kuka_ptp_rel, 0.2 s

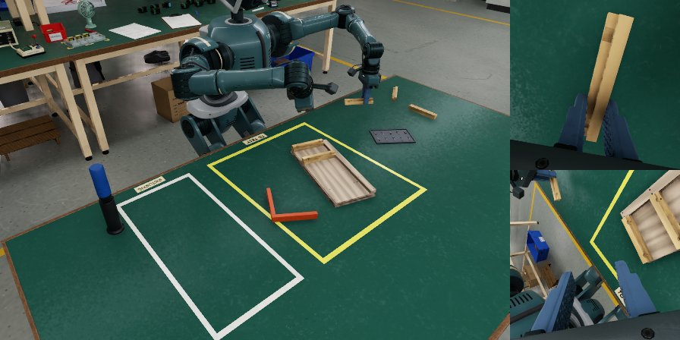R joints 109 48 -98 81 -32 86 -4, 469 -157 1005, -26 69 -67, 51 -49 -71, 44. L joints 108 67 -114 108 -86 80 -93, 429 331 812, 1 -1 -100, -73 68 -1, 18. Torso joints 257. Base. Camera 1057 -1053 1535, -54 59 -60, 75 67 -1

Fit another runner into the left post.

R: PTP_REL {A1 0.38, A2 -6.38, A3 0.81, A4 -2.85, A5 -0.72, A6 0.61, A7 1.15}
L: PTP_REL {A1 1.45, A2 -0.55, A3 2.73, A4 2.68, A5 1.03, A6 -0.81, A7 5.11}
L: GRIP(0.0)
